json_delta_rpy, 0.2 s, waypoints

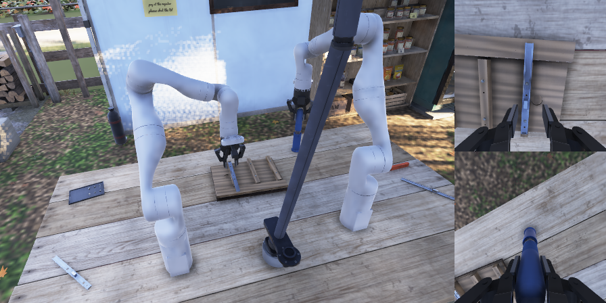R 567 -339 962, 0 0 -100, -46 -89 0, 32. L 421 51 869, 0 -1 -100, 1 100 -1, 39. Camera -545 268 1596, 81 -17 -56, -24 -97 -5

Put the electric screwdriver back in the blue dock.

{"right": {"position": {"x": 0.0, "y": -0.2, "z": -5.0}, "grip": 0.26}, "left": {"position": {"x": -7.6, "y": 40.5, "z": 21.0}, "rotation": {"roll": 0.0, "pitch": 0.0, "yaw": 12.5}}}
